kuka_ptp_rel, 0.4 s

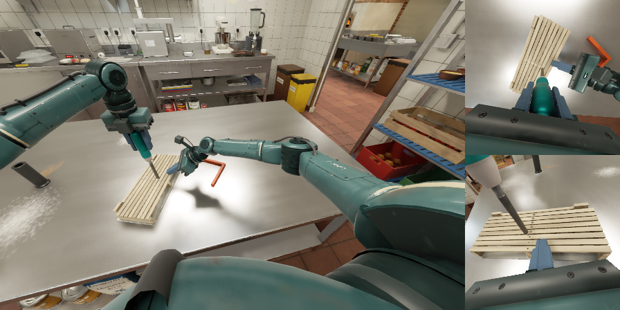R joints 67 17 -86 60 119 -34 120, 595 56 62, 22 80 -56, 96 -27 0, 0. L joints 88 16 -75 63 81 -101 30, 577 103 222, 1 0 -100, -27 -96 0, 35. Torso joints 359. Base. Head -21 42. Camera 108 -30 534, 69 -26 -67, -35 -93 0

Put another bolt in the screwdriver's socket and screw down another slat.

L: PTP_REL {A1 -0.25, A2 -0.18, A3 -0.09, A4 -0.36, A5 -0.22, A6 0.30, A7 -0.21}
L: GRIP(0.0)
